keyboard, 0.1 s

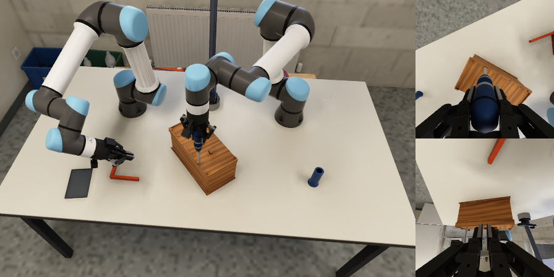R -312 983 699, 69 68 25, -35 1 94, 7. L -31 866 703, -1 100 -2, -90 0 45, 34. Camera 1197, 0 78 63, 100 0 0

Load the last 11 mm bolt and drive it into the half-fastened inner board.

L> f1 x10
